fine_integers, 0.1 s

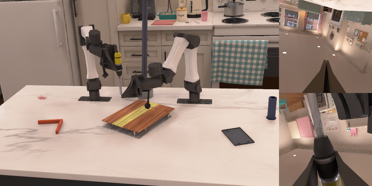R 391 -45 1069, 55 82 -17, -83 56 0, 32. L 389 -29 922, 34 -94 -9, 94 34 -1, 1. Camera 2036 417 1634, -90 -20 -38, -19 98 -6
39123,-4517,106926,-8394,15847,7123,3181,38859,-2933,92226,9907,14345,-9289,147

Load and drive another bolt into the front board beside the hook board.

39251,-4484,107286,-8368,15696,7105,2734,38838,-2890,91947,9934,14477,-9296,0
